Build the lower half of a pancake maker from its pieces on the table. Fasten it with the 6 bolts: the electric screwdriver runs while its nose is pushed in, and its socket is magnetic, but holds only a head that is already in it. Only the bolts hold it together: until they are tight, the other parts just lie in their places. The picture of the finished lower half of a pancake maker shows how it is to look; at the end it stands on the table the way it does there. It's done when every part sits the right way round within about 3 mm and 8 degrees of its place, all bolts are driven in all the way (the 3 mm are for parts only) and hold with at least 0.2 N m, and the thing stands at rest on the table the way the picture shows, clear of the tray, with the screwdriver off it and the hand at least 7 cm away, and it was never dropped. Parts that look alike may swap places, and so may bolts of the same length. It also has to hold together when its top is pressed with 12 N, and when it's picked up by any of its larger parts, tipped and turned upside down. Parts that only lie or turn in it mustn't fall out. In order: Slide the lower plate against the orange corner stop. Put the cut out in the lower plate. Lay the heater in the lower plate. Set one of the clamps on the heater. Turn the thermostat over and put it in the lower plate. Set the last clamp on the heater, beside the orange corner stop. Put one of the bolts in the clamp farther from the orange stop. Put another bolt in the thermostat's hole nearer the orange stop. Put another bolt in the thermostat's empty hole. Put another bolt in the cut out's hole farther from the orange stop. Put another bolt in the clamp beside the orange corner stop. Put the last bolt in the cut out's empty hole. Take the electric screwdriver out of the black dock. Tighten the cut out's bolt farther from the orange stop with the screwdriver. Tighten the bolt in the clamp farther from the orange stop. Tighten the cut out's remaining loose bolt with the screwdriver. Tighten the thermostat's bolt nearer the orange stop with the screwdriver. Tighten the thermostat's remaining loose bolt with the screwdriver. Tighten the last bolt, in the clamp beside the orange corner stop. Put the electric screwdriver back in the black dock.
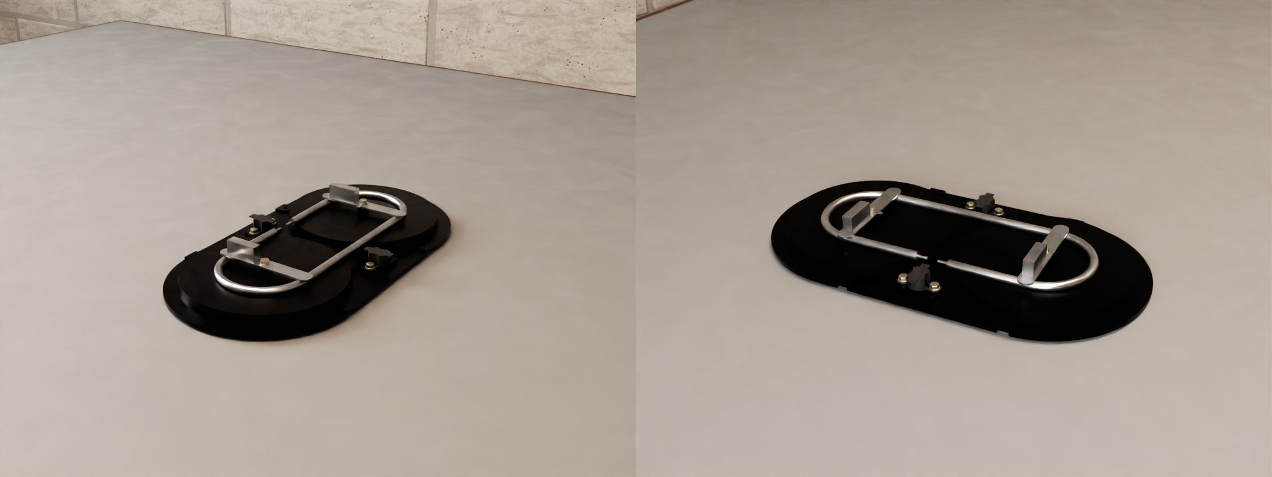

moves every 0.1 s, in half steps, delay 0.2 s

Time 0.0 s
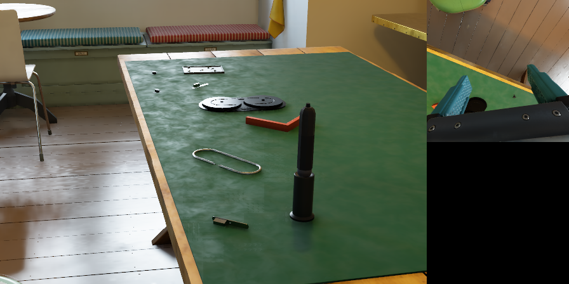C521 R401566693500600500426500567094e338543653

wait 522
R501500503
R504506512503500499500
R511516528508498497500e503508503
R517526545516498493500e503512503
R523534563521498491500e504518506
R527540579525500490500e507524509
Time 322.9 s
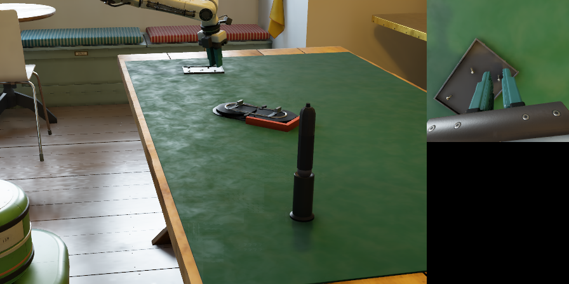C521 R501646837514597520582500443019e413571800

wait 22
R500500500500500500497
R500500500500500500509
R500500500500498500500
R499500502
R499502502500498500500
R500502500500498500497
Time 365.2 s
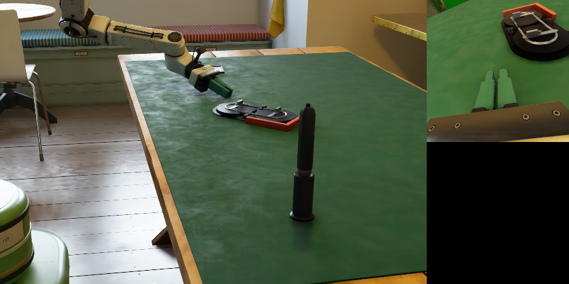C521 R512648748575537445441500420008e388595781

hold
hold
hold
R498498499500500500509
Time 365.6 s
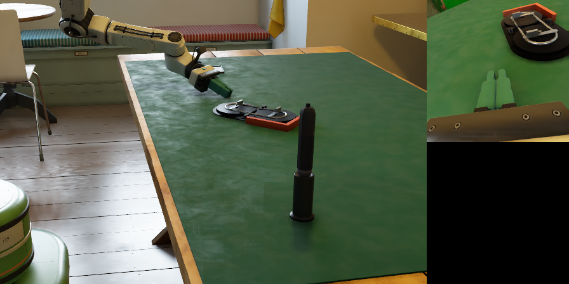C521 R512648748575537445441500420005e388595781

hold
R500500500
hold
hold
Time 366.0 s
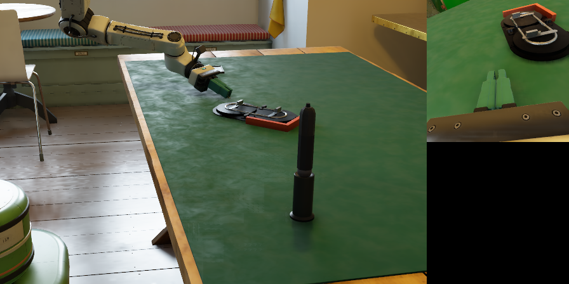C521 R512648748575537445441500420005e387595781

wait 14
R500498500500500500504
R500496500
R500492500
R500484500502500501500
R501474498503500503500
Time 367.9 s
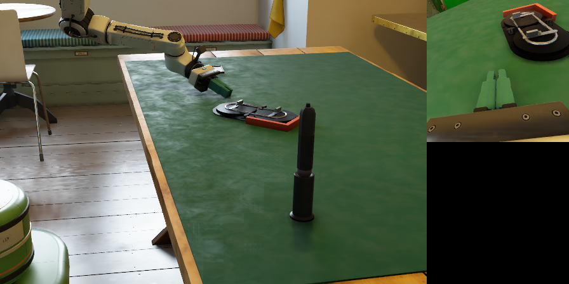C521 R512648748575537445441500420005e387595782

R502472494508500512500e508462533
R505472487514500518500
R507472477520500527500
R508474469527500536500
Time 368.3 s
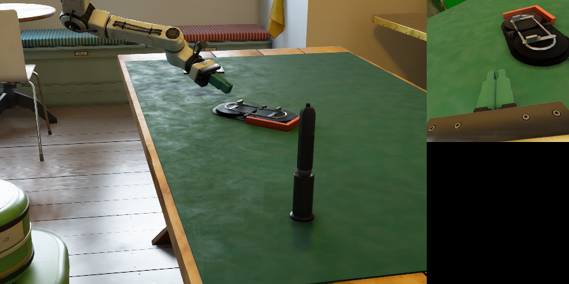C521 R512644748573541446440500420005e388590786

R509476467534498545500
R510478463538496551500
R510482459540496552500
R511486449538498547500
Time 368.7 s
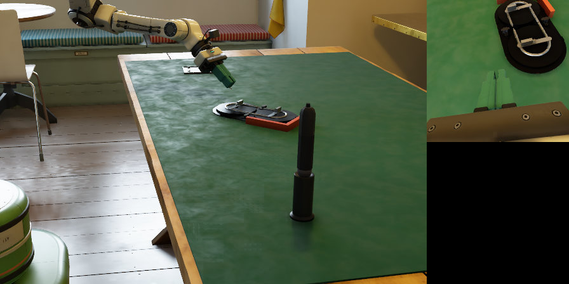C521 R514638741556571458440499420005e402588790

R513490439533498541500
R516494425525498535500
R520498416519496529500
R522500405517496524500
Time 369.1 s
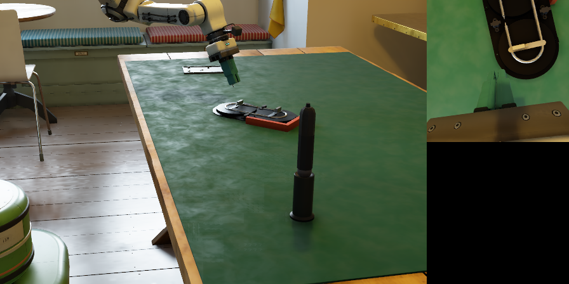C521 R516635732532592477442500419005e425583791

R521502401514496518500
R522510399512496518500
R520518405511496517500
R516524416511498515500
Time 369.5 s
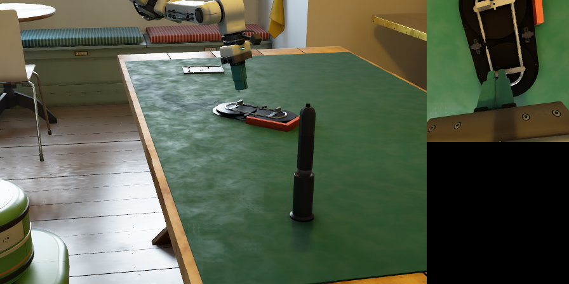C521 R521635713515598490444500417005e452581780

R512524432508498512500
R510518452505498508500
R507510471504498506500
R503504486
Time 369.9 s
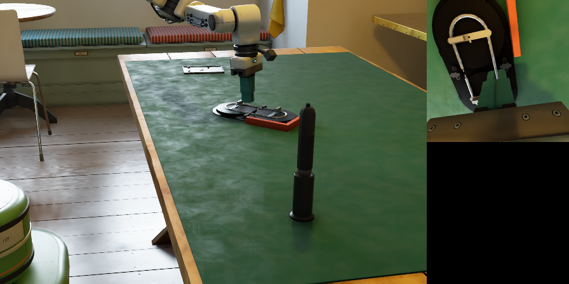C521 R525640694503600498446500416005e471580762

hold
hold
hold
hold
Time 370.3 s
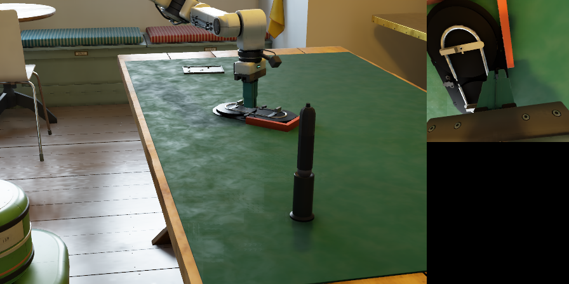C521 R525641691502600500447501415005e473580760

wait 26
R503504499
R505512498
R507520494
R509526493
R507524494e499514487
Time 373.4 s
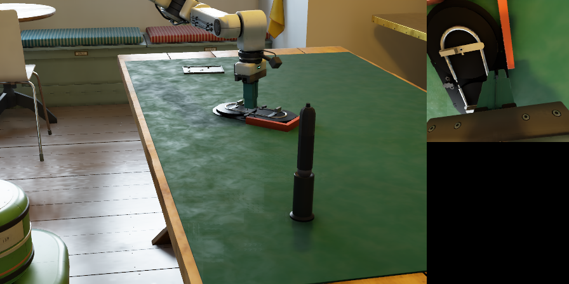C521 R526643691502600500447501415005e473581759

R503518497
R501510498
hold
R500502500
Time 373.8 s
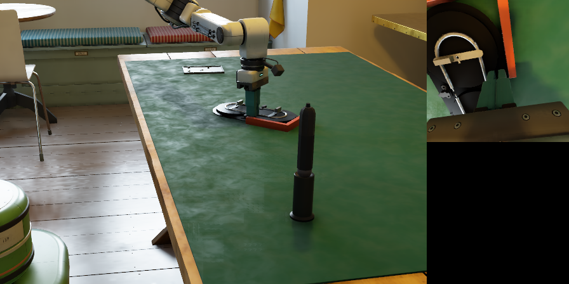C521 R527647690501600500447500415005e473583757

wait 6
R500500500
hold
R500502500
hold
R498502499
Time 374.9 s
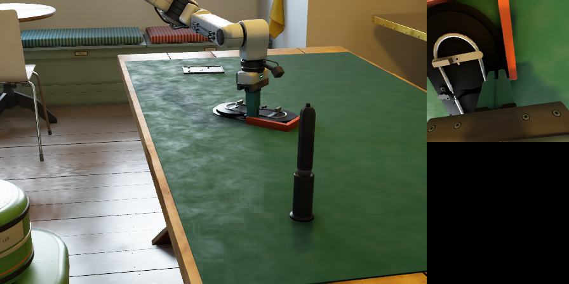C521 R528648690502600500447501415005e473583757

hold
hold
R500500500
hold
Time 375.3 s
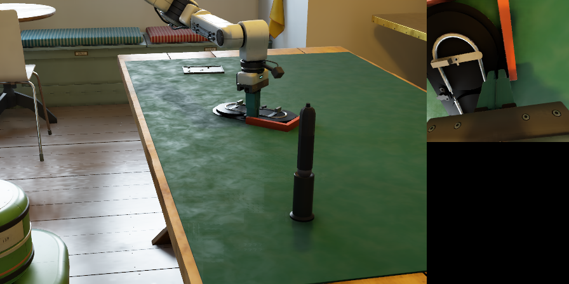C521 R527648690502600500447501415005e473583757

R500500500499500502514
R500500500500500500506
hold
hold
hold
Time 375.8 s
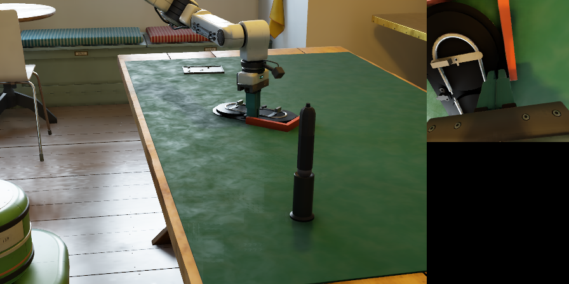C521 R528648690501600499447500415008e473583757

hold
hold
R500496500
R500494500
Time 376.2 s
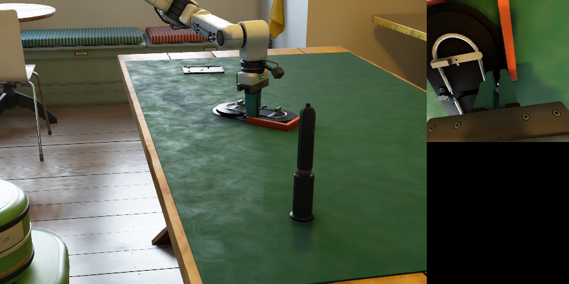C521 R528648690502600500447501415011e473583757

R500488500
R497482501
R492474505499500502500
R486470509501500503500
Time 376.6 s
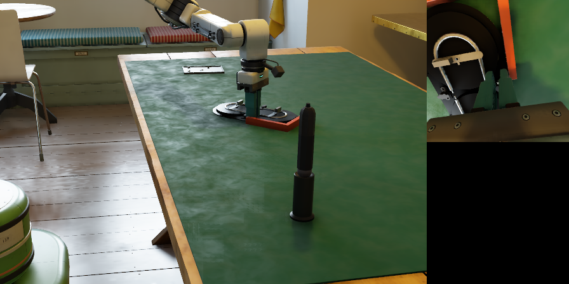C521 R527647690502600500447501415011e473582757

R484472509
R487480506
R492488503501500503500
hold
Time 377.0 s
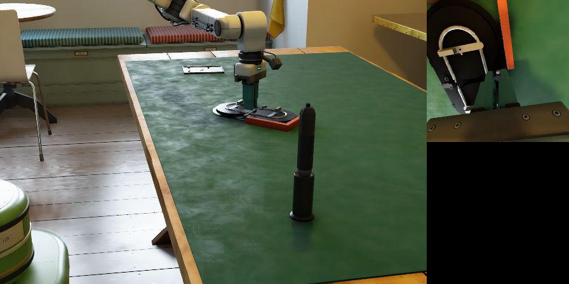C521 R525642691501600500447500415011e473581760

hold
hold
hold
hold
hold
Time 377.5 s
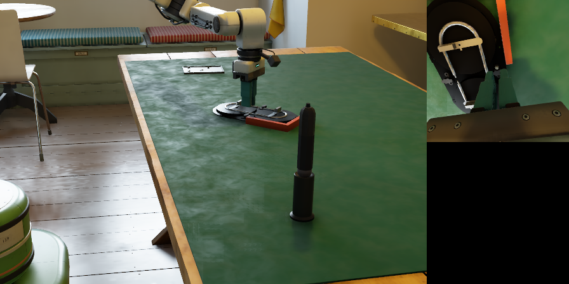C521 R524640692500600500447500415011e473580760

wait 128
R500498504500500500508
R499494514500496500500
R495490530500490500500
R491482550500484500500
R488474570500478500500
R486468587500472500500e450500558
